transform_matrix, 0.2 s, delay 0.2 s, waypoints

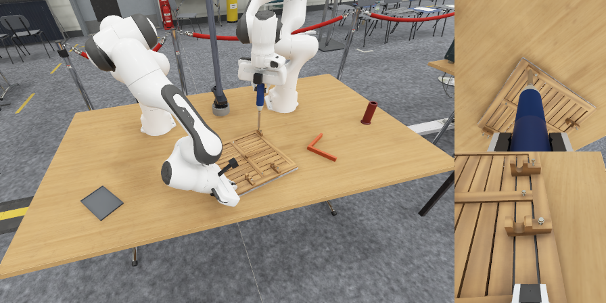R 590 -81 793, -15 76 -63, 98 21 1, 0. L 283 129 1012, 0 0 -100, 64 77 0, 33. Camera 1155 -205 1467, -74 14 -65, 23 97 -5
right matrix: -0.141 0.978 -0.152 0.590 0.613 0.207 0.762 -0.081 0.777 0.014 -0.629 0.793; gripper: 0.000
left matrix: -0.767 0.642 0.001 0.283 0.642 0.767 -0.003 0.129 -0.003 -0.002 -1.000 1.012; gripper: 0.033

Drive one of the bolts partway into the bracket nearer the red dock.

right matrix: -0.136 0.979 -0.155 0.587 0.618 0.206 0.759 -0.081 0.775 0.007 -0.632 0.786
left matrix: -0.761 0.648 0.006 0.282 0.648 0.761 0.002 0.131 -0.004 0.006 -1.000 1.007; gripper: 0.000
